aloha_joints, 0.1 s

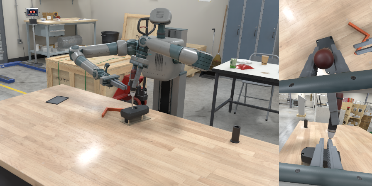R joints 84 46 -105 123 -110 -6 6, 529 42 186, 17 98 -12, 98 -17 -1, 9. L joints 99 40 -79 120 -92 92 -120, 575 137 233, 30 -12 -95, -35 -94 0, 33. Torso joints 594. Camera 1917 1129 730, -78 -54 -31, -58 81 3
[1.720, 0.692, -1.375, 2.089, -1.614, 1.599, -2.092, 0.26, 1.466, 0.798, -1.827, 2.143, -1.927, -0.113, 0.109, 0.07, 0.594]

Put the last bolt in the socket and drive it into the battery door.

[1.720, 0.692, -1.373, 2.092, -1.614, 1.601, -2.091, 0.12, 1.466, 0.798, -1.827, 2.144, -1.928, -0.113, 0.109, 0.08, 0.594]
